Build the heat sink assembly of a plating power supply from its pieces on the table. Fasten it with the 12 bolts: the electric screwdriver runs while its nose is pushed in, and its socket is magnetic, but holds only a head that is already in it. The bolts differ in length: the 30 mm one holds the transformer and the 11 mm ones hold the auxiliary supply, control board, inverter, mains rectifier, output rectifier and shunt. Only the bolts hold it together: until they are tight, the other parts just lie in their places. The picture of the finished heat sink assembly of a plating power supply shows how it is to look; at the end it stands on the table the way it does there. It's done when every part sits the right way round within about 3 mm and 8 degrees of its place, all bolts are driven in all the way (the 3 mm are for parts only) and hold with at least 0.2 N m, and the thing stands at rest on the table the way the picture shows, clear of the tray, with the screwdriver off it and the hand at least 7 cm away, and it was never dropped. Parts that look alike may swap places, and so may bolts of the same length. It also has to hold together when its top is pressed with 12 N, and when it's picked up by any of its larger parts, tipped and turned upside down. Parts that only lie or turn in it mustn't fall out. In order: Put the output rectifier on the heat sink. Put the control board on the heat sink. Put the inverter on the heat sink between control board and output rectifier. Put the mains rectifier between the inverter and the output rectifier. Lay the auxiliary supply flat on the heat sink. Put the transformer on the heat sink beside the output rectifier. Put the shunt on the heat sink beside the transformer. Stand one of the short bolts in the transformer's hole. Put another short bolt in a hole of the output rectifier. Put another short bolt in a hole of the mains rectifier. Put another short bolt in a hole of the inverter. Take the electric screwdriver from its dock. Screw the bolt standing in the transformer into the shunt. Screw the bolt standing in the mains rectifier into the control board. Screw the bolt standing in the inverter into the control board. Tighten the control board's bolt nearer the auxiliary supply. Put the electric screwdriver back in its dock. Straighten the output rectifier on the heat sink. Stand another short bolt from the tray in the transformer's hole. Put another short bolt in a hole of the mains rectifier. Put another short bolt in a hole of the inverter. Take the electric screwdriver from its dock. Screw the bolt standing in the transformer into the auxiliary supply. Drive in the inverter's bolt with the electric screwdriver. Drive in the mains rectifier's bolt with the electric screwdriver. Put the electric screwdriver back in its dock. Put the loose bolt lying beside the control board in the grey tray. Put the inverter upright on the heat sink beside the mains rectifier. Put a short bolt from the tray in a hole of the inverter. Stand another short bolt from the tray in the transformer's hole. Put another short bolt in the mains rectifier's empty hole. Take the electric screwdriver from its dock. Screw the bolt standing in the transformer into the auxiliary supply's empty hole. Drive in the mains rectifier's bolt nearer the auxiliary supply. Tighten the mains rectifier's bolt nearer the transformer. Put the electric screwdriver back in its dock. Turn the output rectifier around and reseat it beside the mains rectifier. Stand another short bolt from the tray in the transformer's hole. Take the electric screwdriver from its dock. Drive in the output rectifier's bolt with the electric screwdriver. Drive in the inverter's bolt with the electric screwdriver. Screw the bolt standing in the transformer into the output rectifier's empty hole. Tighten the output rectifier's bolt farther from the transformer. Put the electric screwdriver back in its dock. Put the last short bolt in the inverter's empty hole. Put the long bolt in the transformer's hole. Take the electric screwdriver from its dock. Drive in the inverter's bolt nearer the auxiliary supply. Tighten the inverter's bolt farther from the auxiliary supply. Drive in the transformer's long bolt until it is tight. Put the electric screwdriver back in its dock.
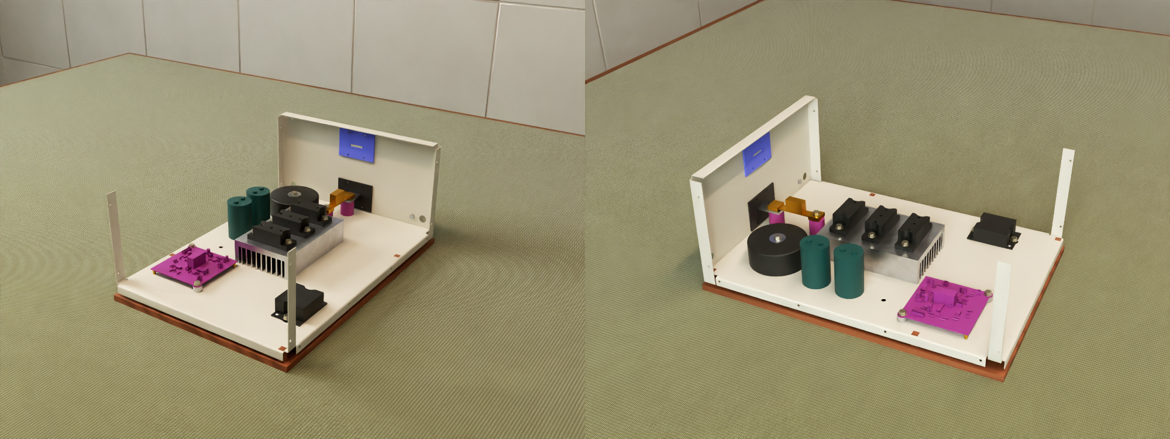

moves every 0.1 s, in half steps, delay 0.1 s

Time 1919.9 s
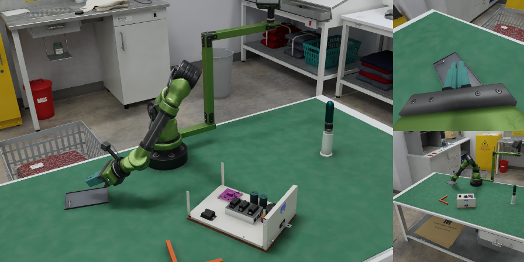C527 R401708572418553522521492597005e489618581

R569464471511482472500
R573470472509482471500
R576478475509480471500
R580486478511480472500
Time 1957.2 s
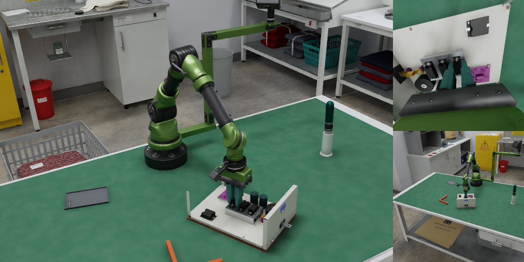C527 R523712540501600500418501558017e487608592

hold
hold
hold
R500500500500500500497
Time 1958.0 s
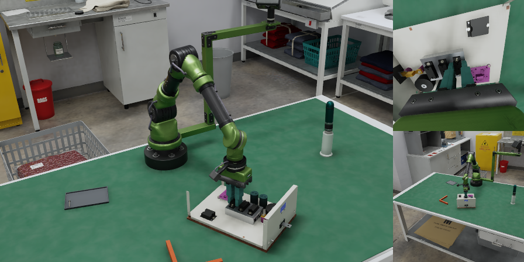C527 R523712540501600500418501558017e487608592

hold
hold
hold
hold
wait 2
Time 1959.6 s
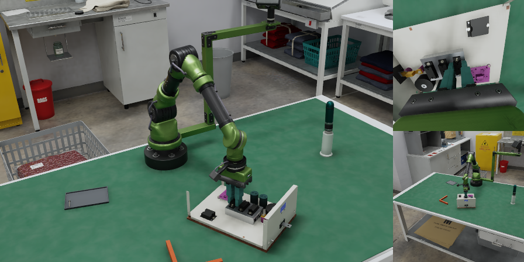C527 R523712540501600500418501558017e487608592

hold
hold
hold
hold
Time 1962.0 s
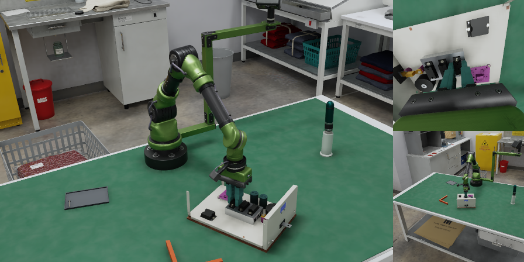C527 R523712540501600500418501558017e487608592

hold
hold
hold
hold
hold
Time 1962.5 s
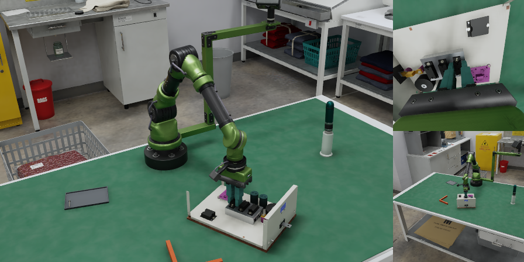C527 R523712540501600500418501558017e487608592

hold
hold
hold
hold
hold
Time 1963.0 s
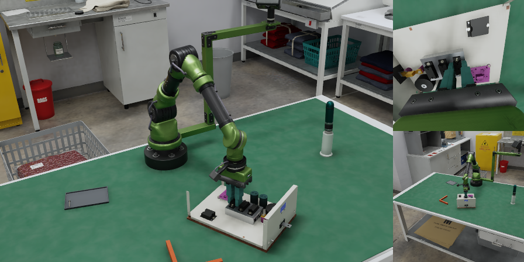C527 R523712540501600500418501558017e487608592

hold
hold
hold
hold
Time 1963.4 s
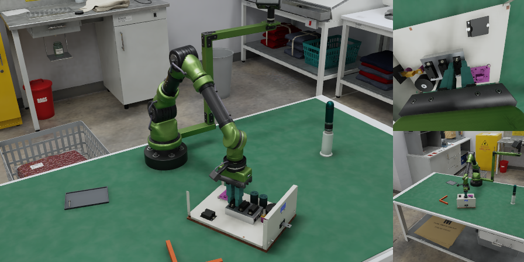C527 R523712540501600500418501558017e487608592

hold
hold
hold
hold
hold
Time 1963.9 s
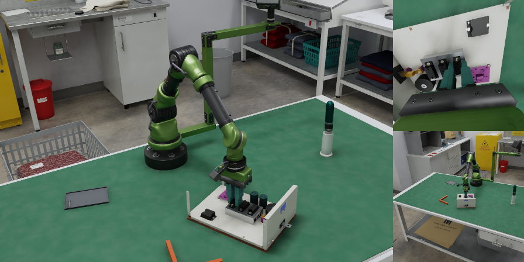C527 R523712540501600500418501558017e487608592

hold
hold
hold
hold
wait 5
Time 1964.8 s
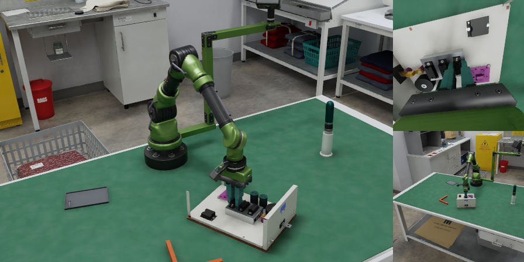C527 R523712540501600500418501558017e487608592

hold
hold
hold
hold
hold
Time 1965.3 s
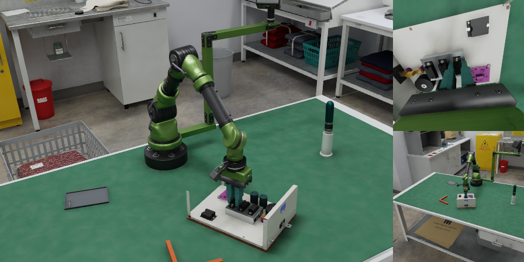C527 R523712540501600500418501558017e487608592

hold
hold
hold
hold
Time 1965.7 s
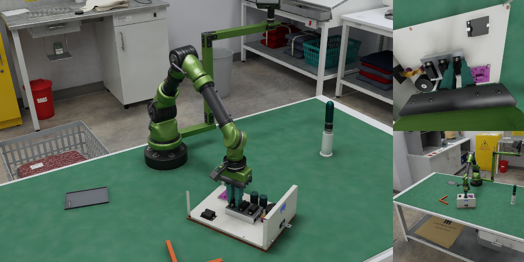C527 R523712540501600500418501558017e487608592

hold
hold
hold
R500500500498500501500
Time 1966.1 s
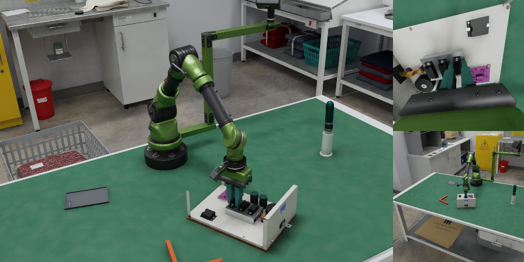C527 R523712540501600500418501558017e487608592

R500500500497498503500
R500498500494498505500
R500498500493498504500
R500498500493498504500
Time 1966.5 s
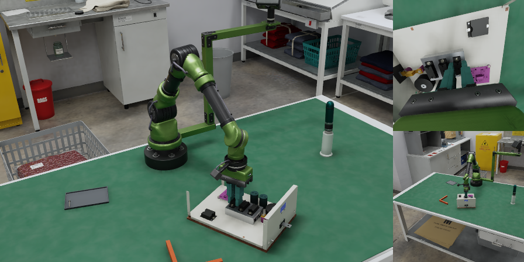C527 R523712540498600497418500557017e487608593

R502498501492498506500
R500498500492500506500
R500498500492500506500
hold
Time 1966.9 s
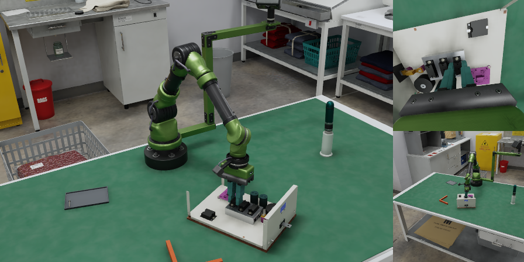C527 R523712540494599491417501556017e489607595

R502498501498500501500
hold
hold
hold
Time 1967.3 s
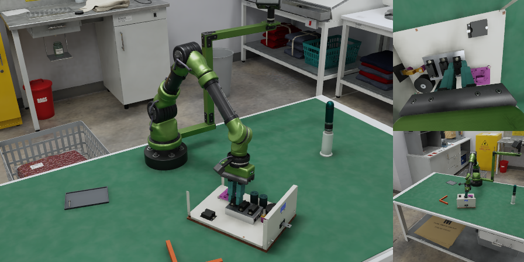C527 R523711541493599489417501556017e490607596

hold
hold
hold
hold
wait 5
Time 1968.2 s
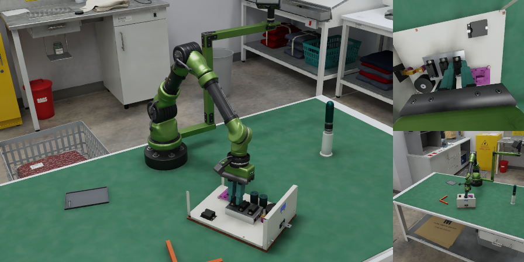C527 R523711541493599489417501556017e490607596

hold
hold
hold
hold
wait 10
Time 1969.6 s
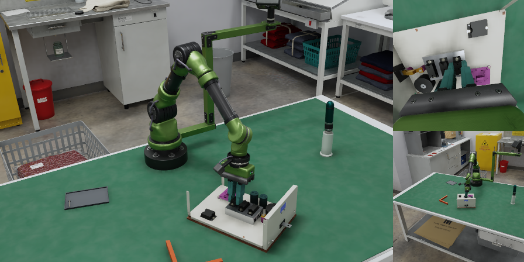C527 R523711541493599489417501556017e490607596

hold
hold
hold
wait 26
R500502500502500499500
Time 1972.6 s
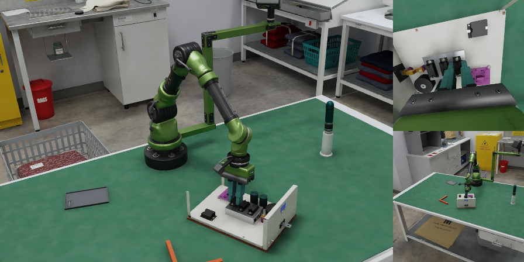C527 R523711541493599489417501556017e490607596

R500502500502502499500
R500502500505502497500
R500502500505500497500
R500502500505500497500
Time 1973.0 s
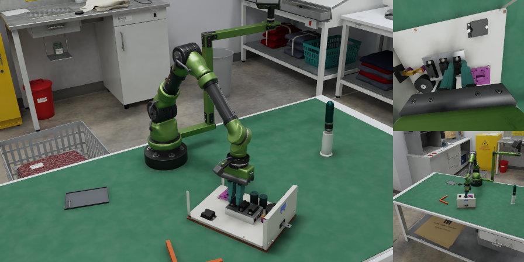C527 R523712540495600492418500557017e489607595

R500502500505500497500
R499502498506500495500
R499502498506500495500
R499502498506500495500
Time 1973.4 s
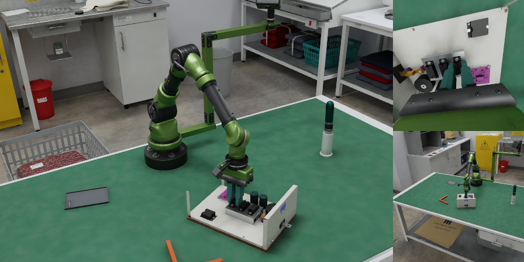C527 R523712540497600496418500557017e488608593

R499500498503500497500
R499502498503500497500
R499502498503500497500
hold
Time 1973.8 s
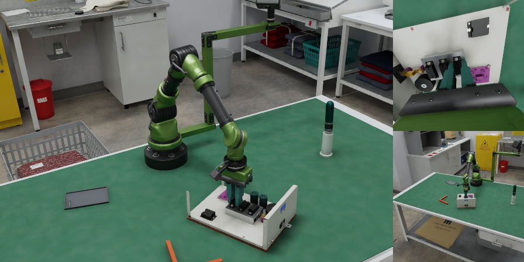C527 R523712540500600499418500557017e487608592

hold
R499502498500500500500
hold
hold
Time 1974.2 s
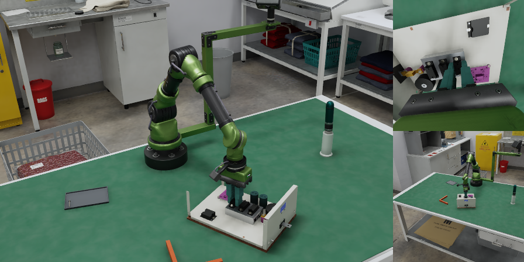C527 R523712540501600500418500557017e486608591

hold
hold
hold
hold
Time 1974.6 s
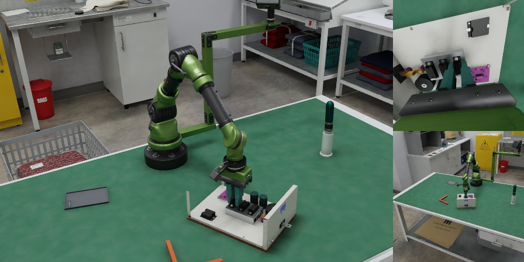C527 R523712540501600500418500557017e486608591

hold
hold
hold
hold
